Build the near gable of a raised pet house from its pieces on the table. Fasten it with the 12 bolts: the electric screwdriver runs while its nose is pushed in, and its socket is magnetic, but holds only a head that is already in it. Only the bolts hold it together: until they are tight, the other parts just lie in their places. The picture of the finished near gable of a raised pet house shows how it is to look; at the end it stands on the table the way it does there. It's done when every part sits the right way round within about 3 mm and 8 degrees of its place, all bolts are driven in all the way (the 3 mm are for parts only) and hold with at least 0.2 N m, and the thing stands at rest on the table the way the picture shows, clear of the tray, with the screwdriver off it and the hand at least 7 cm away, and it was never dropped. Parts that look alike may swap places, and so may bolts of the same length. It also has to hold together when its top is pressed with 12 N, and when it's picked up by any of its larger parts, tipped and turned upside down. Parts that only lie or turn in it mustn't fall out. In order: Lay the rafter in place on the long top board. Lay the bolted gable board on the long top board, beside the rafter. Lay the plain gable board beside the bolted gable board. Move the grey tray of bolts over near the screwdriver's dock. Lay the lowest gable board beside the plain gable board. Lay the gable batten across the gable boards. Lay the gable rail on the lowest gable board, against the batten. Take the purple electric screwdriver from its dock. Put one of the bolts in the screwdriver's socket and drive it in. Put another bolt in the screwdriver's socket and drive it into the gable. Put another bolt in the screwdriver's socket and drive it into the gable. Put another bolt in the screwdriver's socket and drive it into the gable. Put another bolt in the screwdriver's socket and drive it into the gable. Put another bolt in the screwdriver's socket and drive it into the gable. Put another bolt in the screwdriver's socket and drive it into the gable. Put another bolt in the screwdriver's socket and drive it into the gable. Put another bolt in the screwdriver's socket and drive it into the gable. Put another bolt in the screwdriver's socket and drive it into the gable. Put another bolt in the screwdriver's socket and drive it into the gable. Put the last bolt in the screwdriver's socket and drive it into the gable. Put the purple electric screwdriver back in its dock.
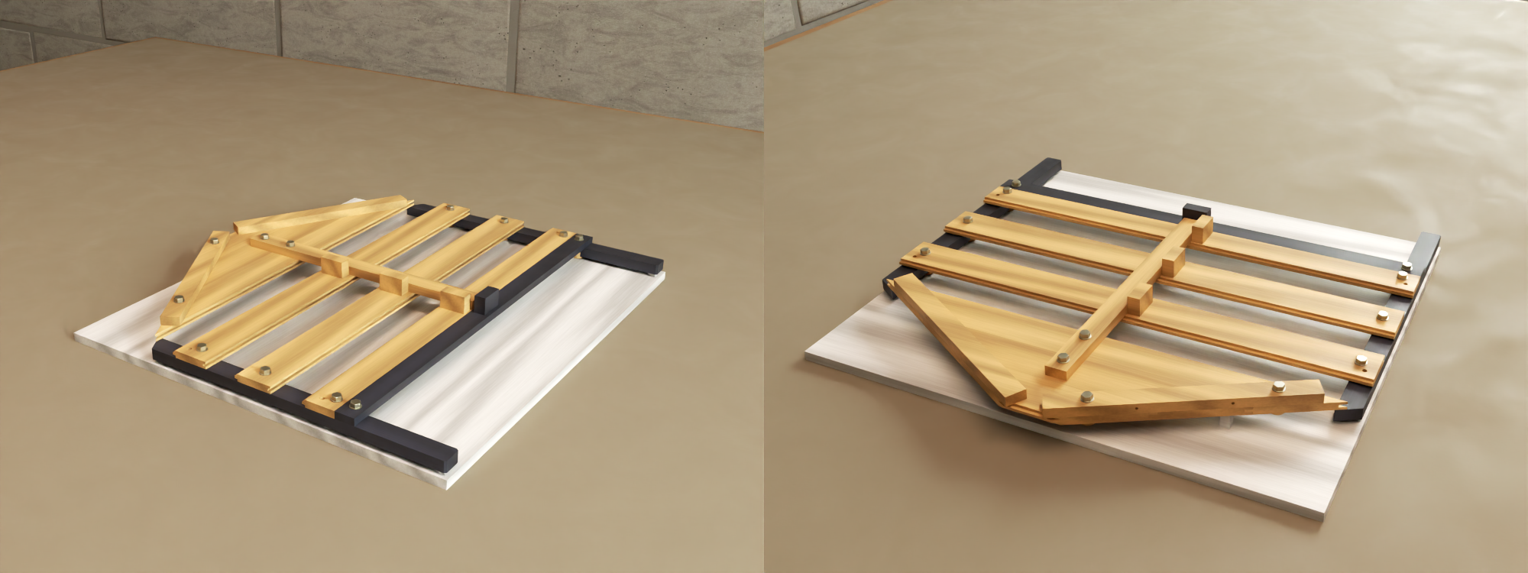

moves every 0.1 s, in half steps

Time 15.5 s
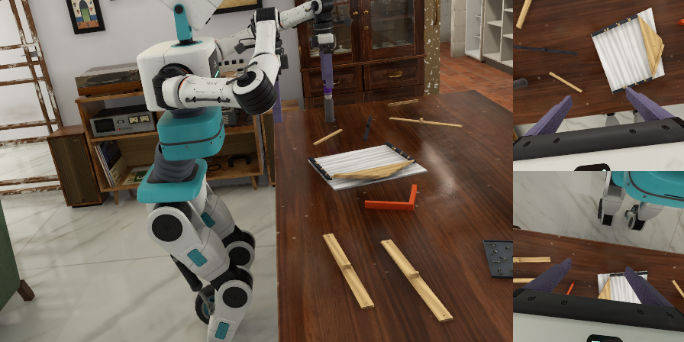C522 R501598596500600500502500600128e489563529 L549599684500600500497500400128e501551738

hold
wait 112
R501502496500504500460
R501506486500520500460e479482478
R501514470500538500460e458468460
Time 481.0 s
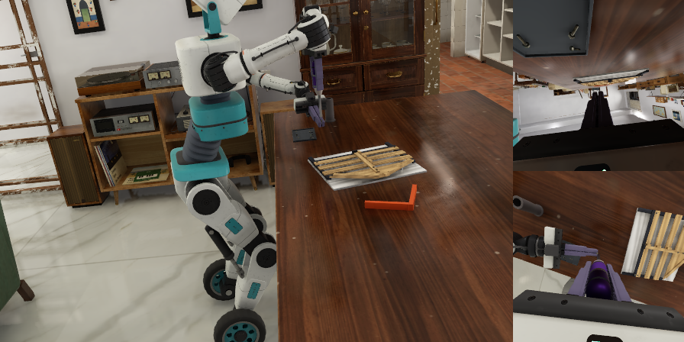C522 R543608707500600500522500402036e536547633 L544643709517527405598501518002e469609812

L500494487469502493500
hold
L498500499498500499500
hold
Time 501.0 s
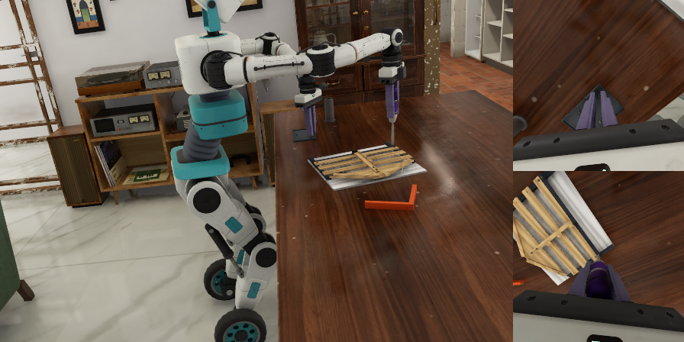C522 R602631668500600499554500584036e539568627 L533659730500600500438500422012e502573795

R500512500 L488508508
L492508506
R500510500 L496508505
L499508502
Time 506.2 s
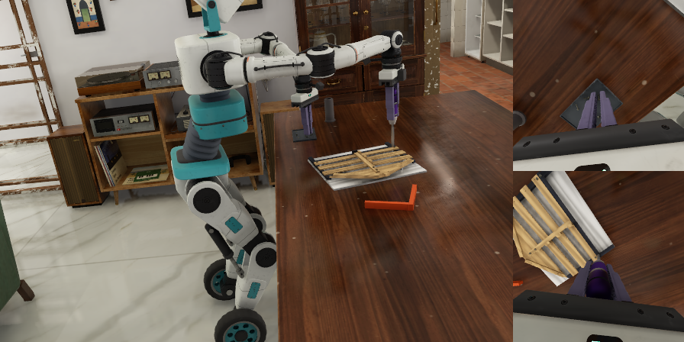C522 R602633668500600499553501585036e539569627 L531658731501600500438501422009e500573797

hold
hold
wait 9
L502504501500504503500
L502512501500510503500
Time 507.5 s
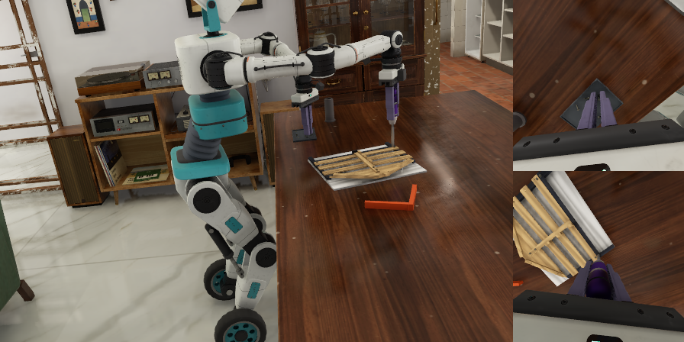C522 R602633668500600499553501585036e539569627 L531659731500600500436500423009e500573797

L500516500500510500500
L500514500
L502512501
L502510501
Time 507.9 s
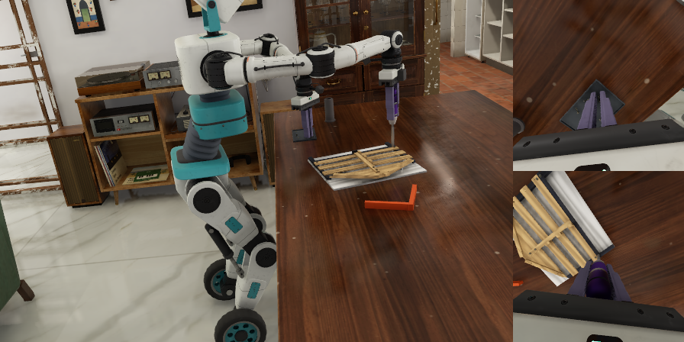C522 R602633668500600499553501584036e539569627 L531662731500600500433500425009e500575797

R500508500 L500508500
R500504500 L500508500
R494502501498500493500 L501508498
R483502502498500480500
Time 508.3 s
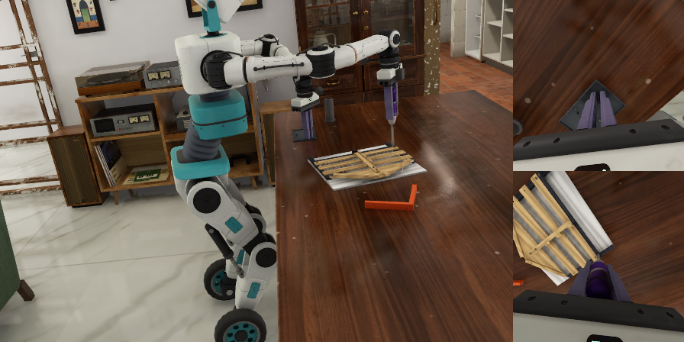C522 R601632668504600498553499585036e539569625 L531663731500600500433500425009e500575797

R476504501497500472500 L501504498499500502496
R473506501498502470500
R472508503497502469500 L502504501500500500500
R472508503497500469500
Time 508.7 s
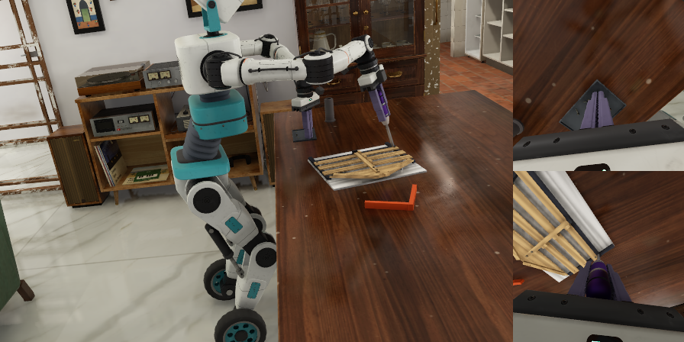C522 R594633669528596496552488584036e535569609 L531663732500600500433500425002e500575797

R477506502499500476500 L500504497500500500497
R489498501
R497480500501500498500
R497458503500502500500
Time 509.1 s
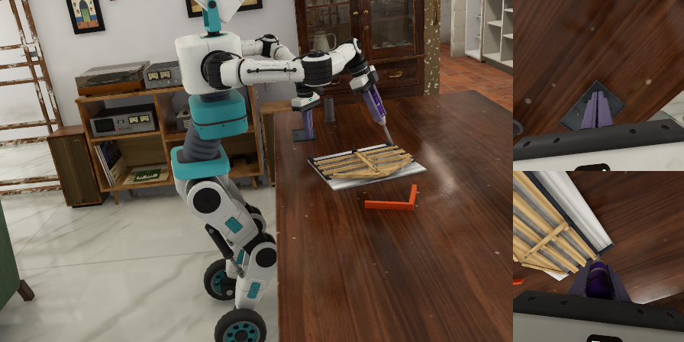C522 R592631669535594496551484584036e533570604 L531663731500600500433500425002e500575797

R492444506500512500500
R479448516500528503500
R467462522501544506500 L498496499
R459472528501554508500 L498480499
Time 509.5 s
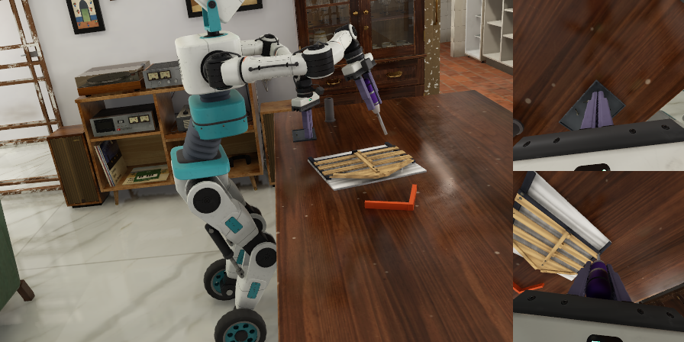C522 R587621672530595488571486569036e535565610 L531662731500600500433500425002e500575797

R452480531504560508500 L500466500500494503500
R451482532506562508500e511482547 L502466501502484504500
R454484532506562508500e507468542 L504472498503464505500e508484491
R452482533506562508500e503456538 L507480498507438511500
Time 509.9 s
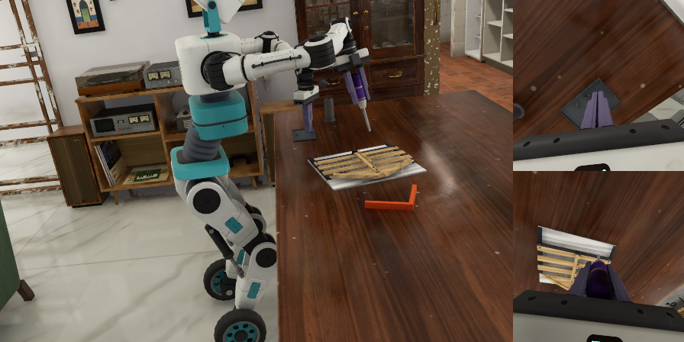C522 R576618679517597481595489528036e537561621 L532655731496600502450500413002e501572796

R452478533508562506500e499448533 L509486495507420513500
R454480535509562505500 L508492494505412517500
R454480537510562503500e500480523 L508490491502408517500
R453482536509562502500e495472519 L507492488497408516500
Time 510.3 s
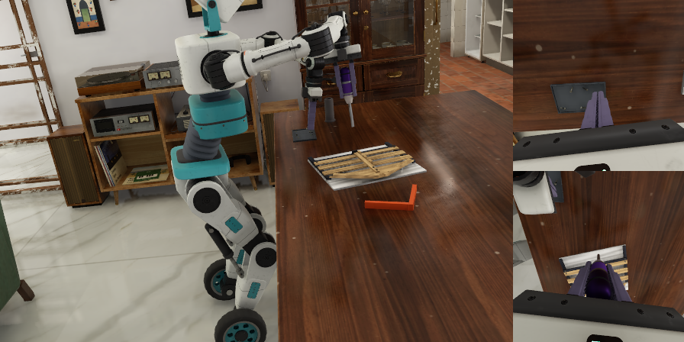C522 R566614687505598482598492481036e537553627 L534653729483599497516500401002e503572792

R454480537509562502500e495470516 L509490489495408516500
R454480540510562500500 L512488489492408516500
R457482540510562500500 L514490486489408514500
R458482538510562500500 L517490485488408511500
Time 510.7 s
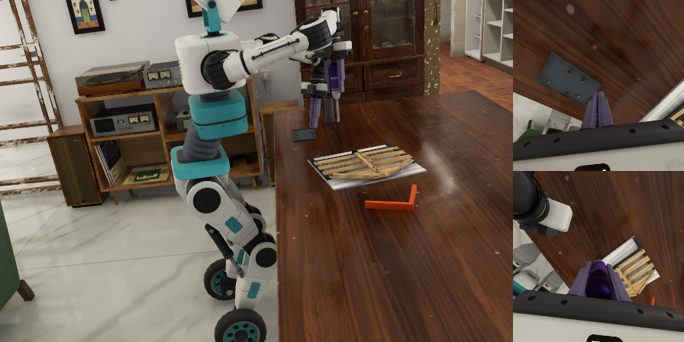C522 R556610695497599489578495438036e537549630 L537651726481596478576500435002e501575796

R458480538510562498500 L517488485485410509500
R458480538509562495500 L519488487484410507500e464500548
R458480538509560495500e493478505 L520490485479414506500
R460480537508560496500 L520490482472424503500
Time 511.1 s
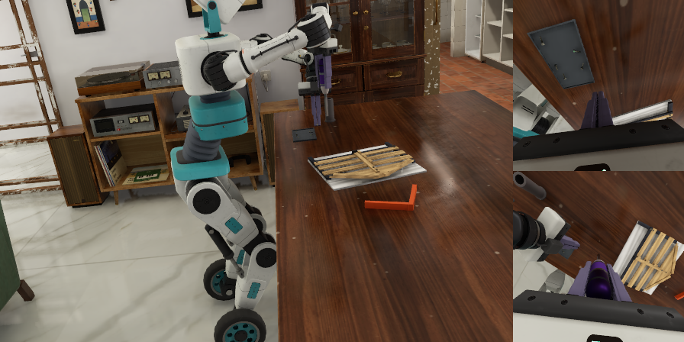C522 R547606703498600498542499409036e536546631 L541648723498590457600500495002e493575806

R466486529505552497500 L518490478463440498500
R479506516503532497500 L514490470453458495500
R491514508501514498500 L509486464445476491500
L506486458436492487500
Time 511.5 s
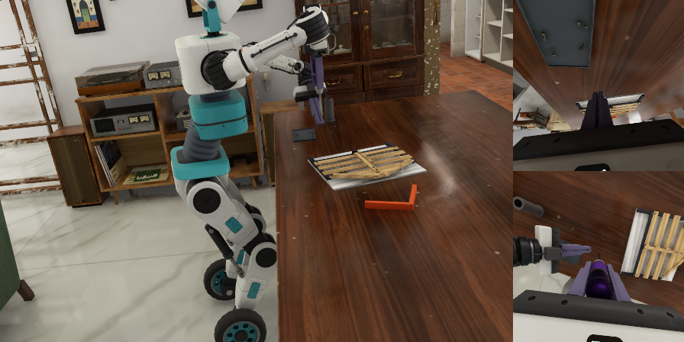C522 R543607707500600500521500402036e535543632 L544646716516568428597500522002e481584815

L503486458430502484500
L502486460427506485500
L501486464435508485500
L500488472448506488500
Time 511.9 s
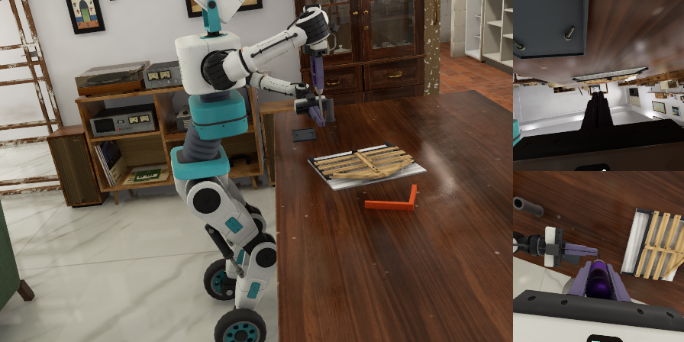C522 R543607707500600500522500402036e535543632 L544643709517524404598500518002e469608811

L500492482465504492500
L499496492
hold
hold
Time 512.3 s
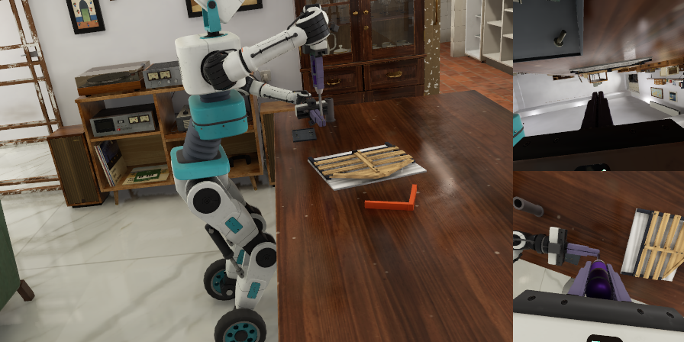C522 R543607707500600500522500402036e535543632 L544642707517513402599500517002e468615806

hold
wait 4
L500500500500498500500
hold
hold
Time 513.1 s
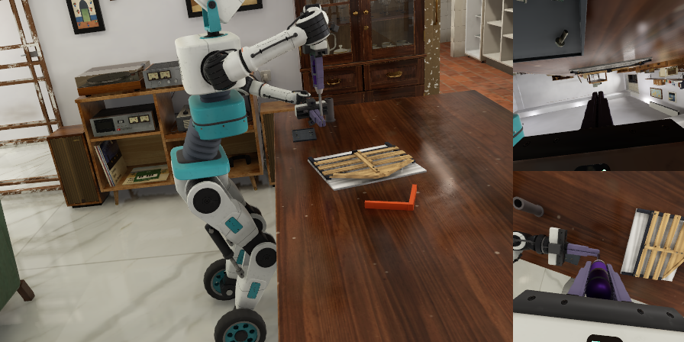C522 R543607707500600500522500402036e535543632 L544642707518513402598500518002e467615807

hold
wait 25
R500500497504500501500
R502502488514500501500
R504504480522500502500
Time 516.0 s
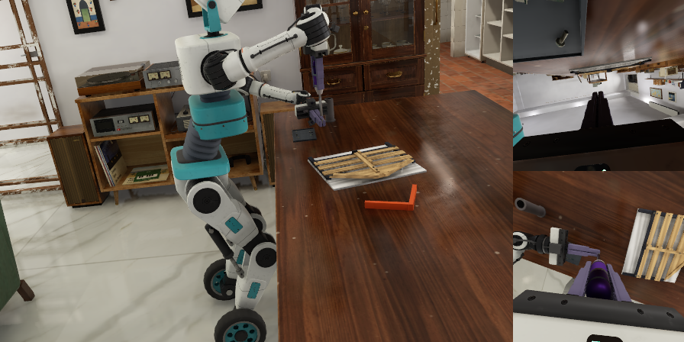C522 R543608706499600505522505403036e535545628 L544642707518513402598500518002e467615807

R504508473527502504500
R504510470531500507500
R506512471531500507500
R505514475525500505500
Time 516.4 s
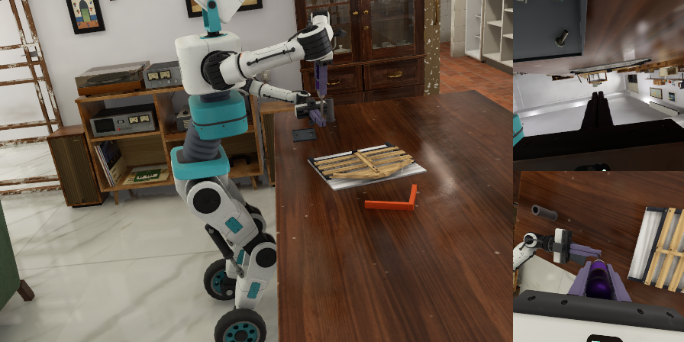C522 R544610700495596527521527406036e533553609 L544642707518513402598500518002e467615807

R503510484515500504500
R502508491506500502500
R501506498
R500504500500500500500
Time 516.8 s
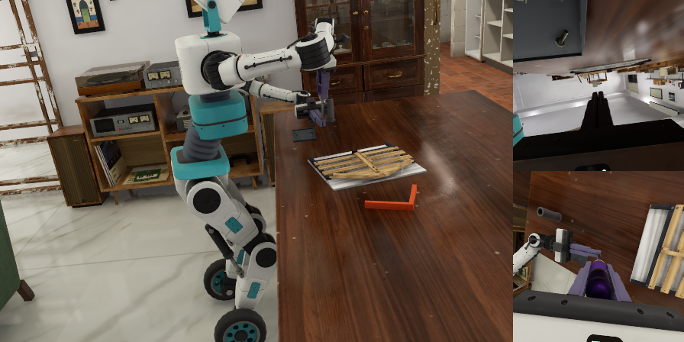C522 R545613698494594534520534408036e531557602 L544642707518513402598500518002e467615807

R500502500
hold
R499500502501500498500
R498498506497500497500
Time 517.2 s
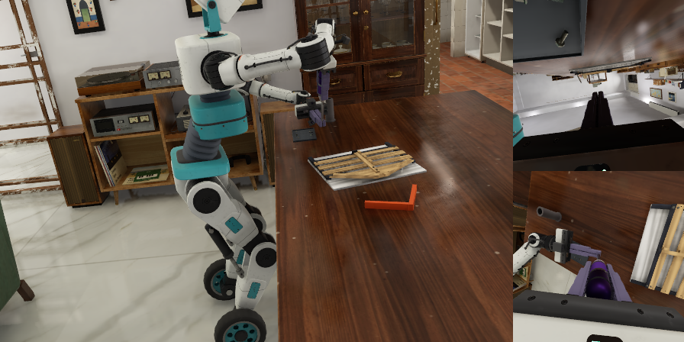C522 R545613698494594534520534408036e531557602 L544642707518513402598500518002e467615807

R497496513488500498500
R495494522480496496500
R496496527475490493500
R494496529472478490500
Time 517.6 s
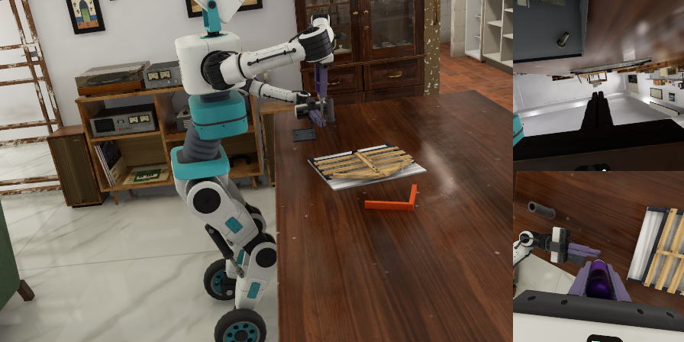C522 R544612702496598520524520405036e535552615 L544642707518513402598500518002e467615807

R497498526473458489500
R496498520478440490500
R498500512485426493500e503492547
R501500506493420497500
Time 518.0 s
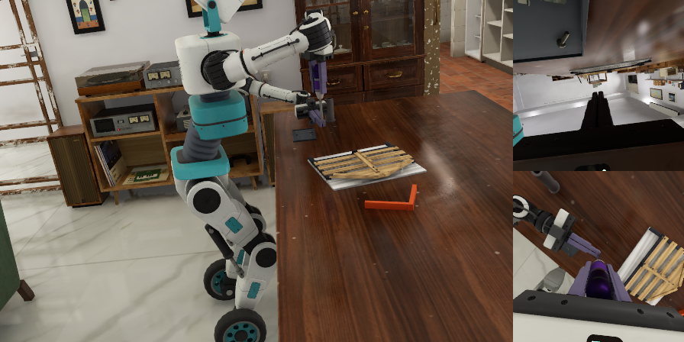C522 R544612706499600501563501422036e537548631 L544642707518514403598500518002e467615807

R502500501497418497500
R503500500500420500500
R501500498500422500500
R501500498500428500500
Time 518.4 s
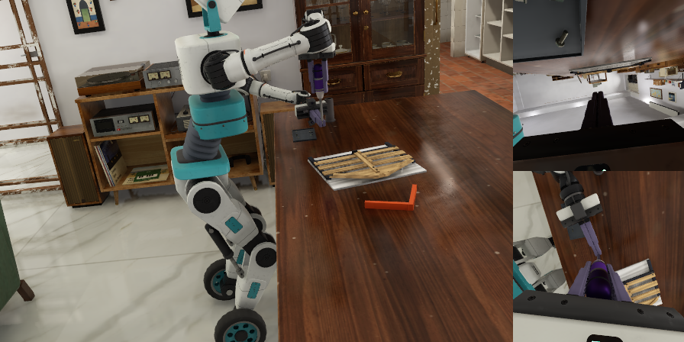C522 R544612706500600499596500472036e537550632 L544642707518513402598500518001e467615806

R502498501500438500500
R502498501500450500500 L499500502
R500498500500470500500
R500496500500486500500
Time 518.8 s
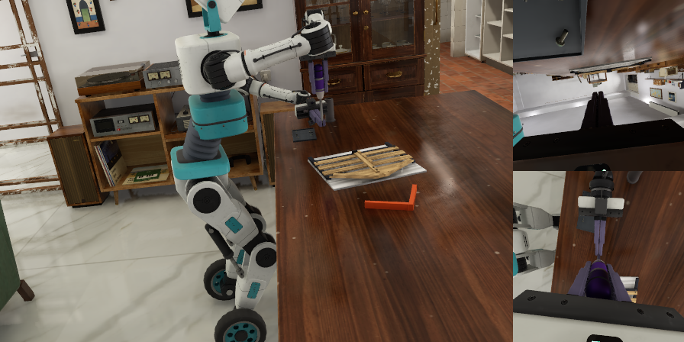C522 R544612707500600499600501509036e538552632 L544642707518513402598500518001e467615807

hold
hold
hold
hold
hold
hold
R500496500
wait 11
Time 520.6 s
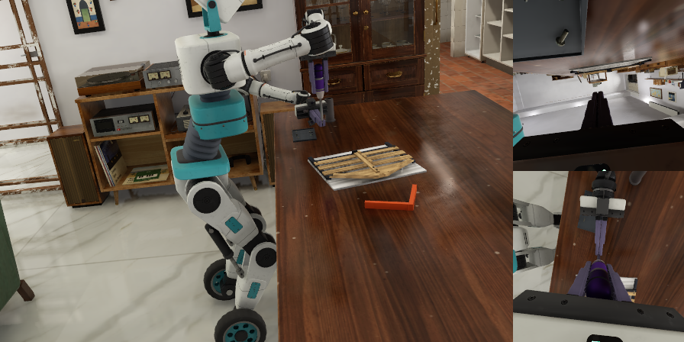C522 R544612707499600499599501511036e538552632 L544642707518513402598500518001e467615807

hold
L500500500500500500515
L500500500500500500511
hold
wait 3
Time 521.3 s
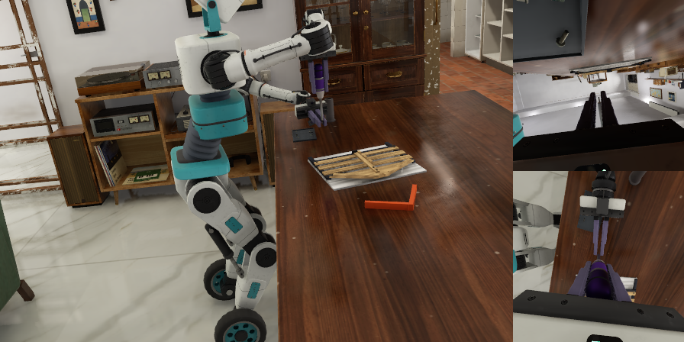C522 R544612707500600499599500511036e538552632 L544642707518513402598500518012e467615806

hold
R498488499 L499500507502500501500
R498476496500502500500 L498500522504500501500
R496478479501514498500 L497504529523498503500
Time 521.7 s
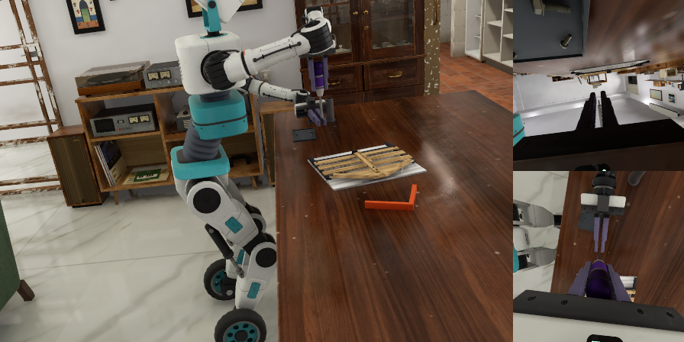C522 R544609706500600499600500509036e537551632 L544642710518517403598500518012e467614808

R491492454500530500500 L500512528549496509500
R487504433500542500500e489494432 L502514530565494515500
R485510421500550500500 L501516534571492517500
R481512415500556500500 L497516539573496515500
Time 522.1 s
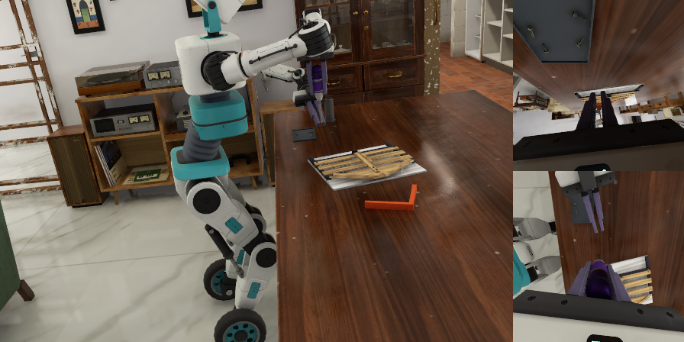C522 R541610691500600500597500476036e535550618 L544646717517562423597501522012e474593817

R482516408499560502500 L496514543571508514500
R481518402499562502500 L493514546568522511500
R483516401499562502500 L489516548562540506500
R483514401499562502500 L485514544554560500500e563454445
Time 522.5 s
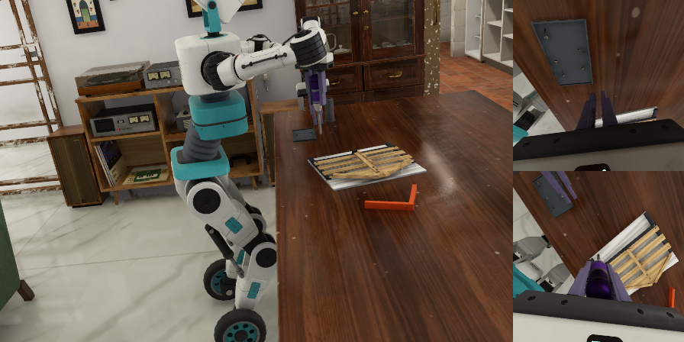C522 R537614669500600500575500434036e528553598 L541649727501592460600499500012e489576810

R483514404499562502500 L483512543545576495500
R483514404500562500500 L484514541538586492500
R483516404500562500500 L484516541534590487500
R484518409497560500500 L490514538528584481500
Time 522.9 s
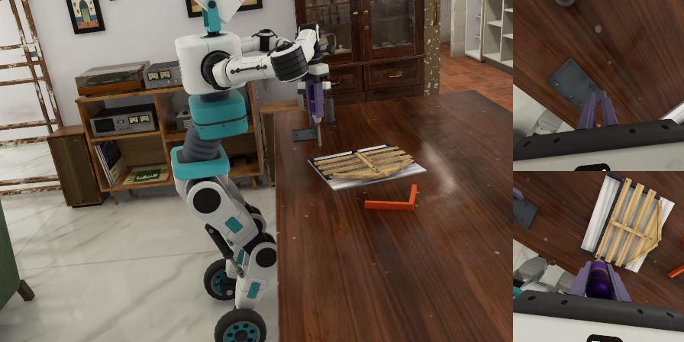C522 R534618648500600501536501407036e513557578 L538652736493599490579499439012e497570801

R484522425497550500500 L493518531521570484500
R487526446499536502500 L495524522513550487500
R494530469499518502500 L497530510506526492500
R497528487499506502500 L497528503503508497500
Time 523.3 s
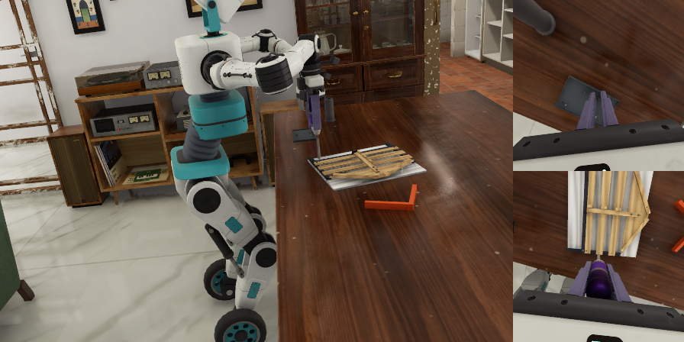C522 R532624637500600500515500401036e502562569 L537658740500600500557500418012e498570801

R501514498 L498516499
R500502500
L500500500500500500500
L500500500
hold
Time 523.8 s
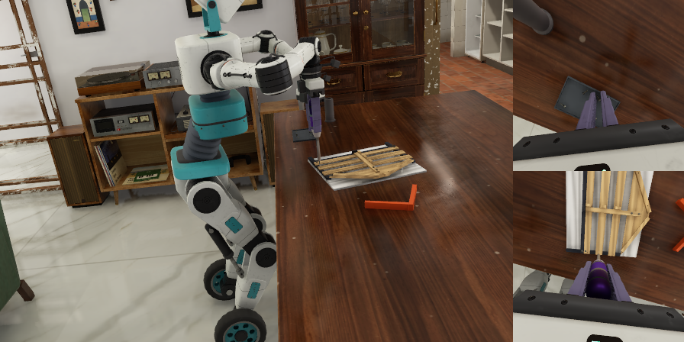C522 R532626637499600500514500401036e501563569 L537659739500600500556500417012e498571800

hold
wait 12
R503500500
R504502501
R507504501
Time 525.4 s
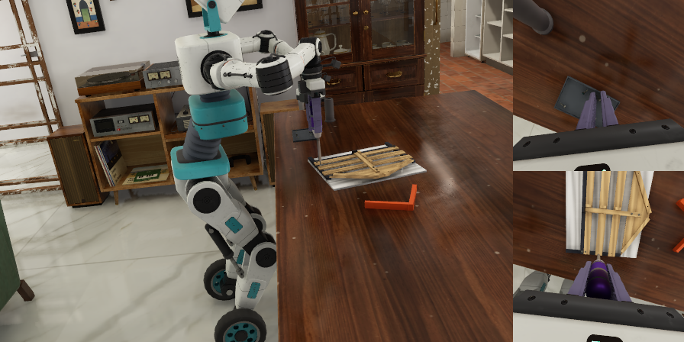C522 R532626637499600500514500401036e502563569 L537659739500600500556500417012e498571800

R507506501
R503506503
R502504501
R500502500
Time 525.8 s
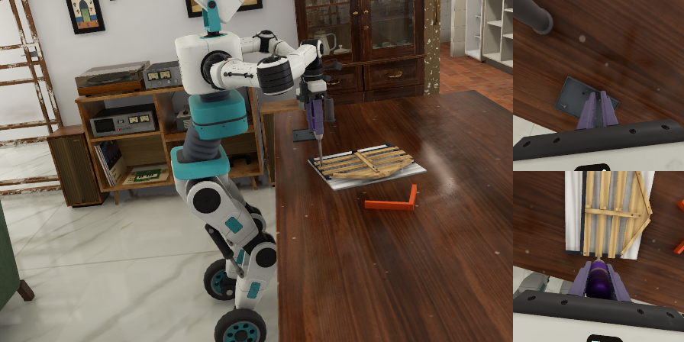C522 R533628637499600500514500401036e502563569 L537659739500600500556500417012e498571800

R500502500
R500504500
R500504500
R500502500
R500498500
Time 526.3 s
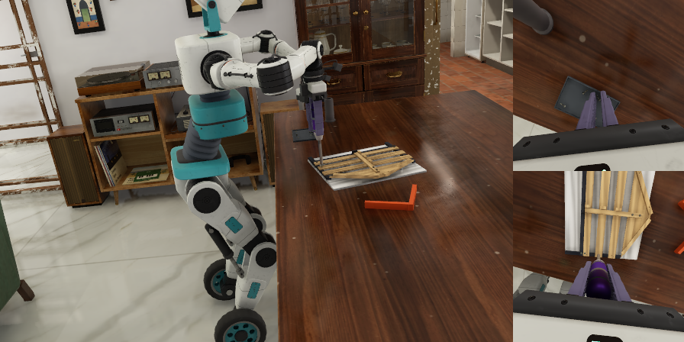C522 R533629637499600500514500401036e502564569 L537659739500600500556500417012e498571800

hold
hold
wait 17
R497498500
hold
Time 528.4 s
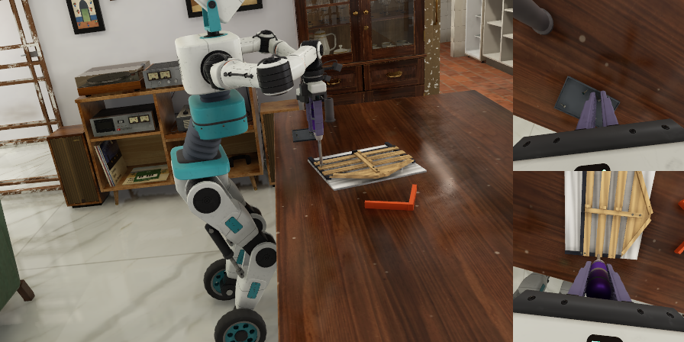C522 R533629637499600500514500401036e502564569 L537659739500600500556500417012e498571800

R499500502
hold
R500500500
hold
R501498498
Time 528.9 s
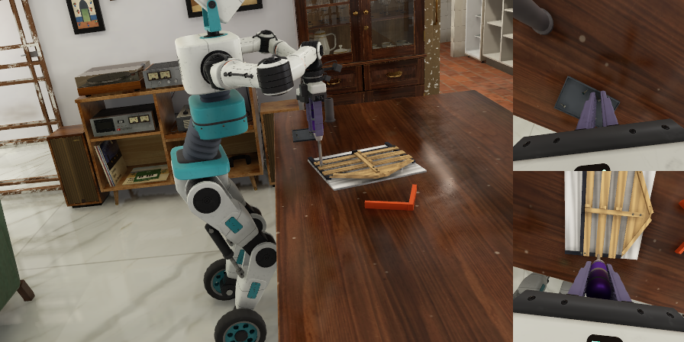C522 R533629638499600500514500401036e502564569 L537659739500600500556500417012e498571800

hold
hold
hold
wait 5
R500498500500500497500
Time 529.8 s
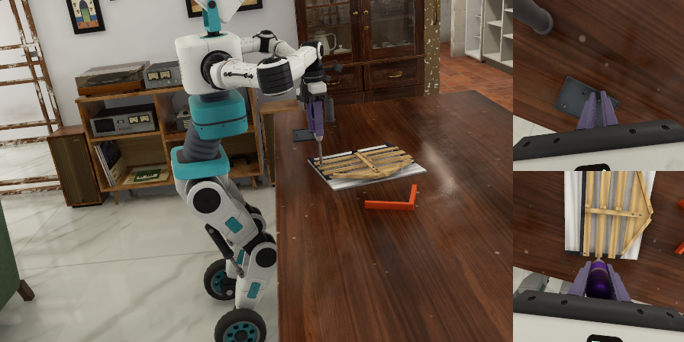C522 R533629637499600500514500401036e502564569 L537659739500600500556500417012e498571800

hold
hold
hold
hold
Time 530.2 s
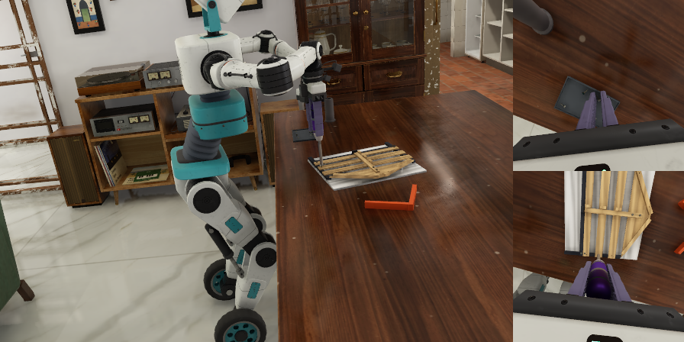C522 R533629637500600500514500401036e502564569 L537659739500600500556500417012e498571800

hold
hold
hold
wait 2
R502500501 L498500499500502500500
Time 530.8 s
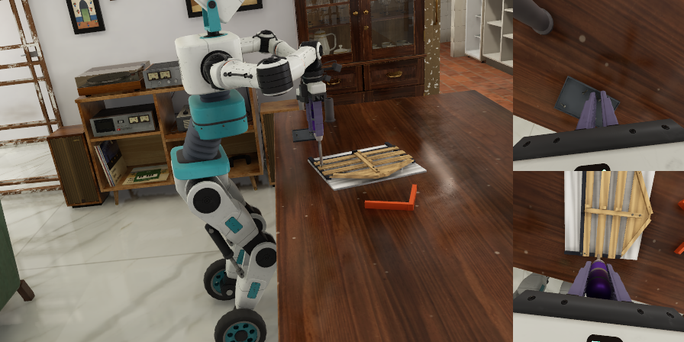C522 R533629637500600500514500401036e502564569 L537659739500600500556500417012e498571800

R502504501 L489500494500512500500
R500508500 L482502490500516500500
R500510500 L482506490500510500500
R500508500 L484508492500504500500
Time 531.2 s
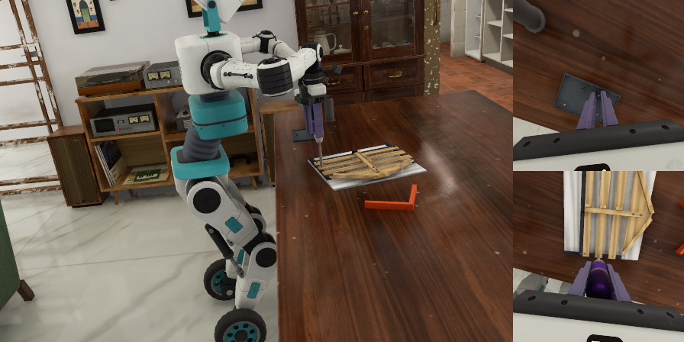C522 R533631637500600500514500401036e502564569 L534660737500600500549500413012e498571800

R500510500 L489508494
R500512500 L494508498
L498508499
R501508498 L500508500
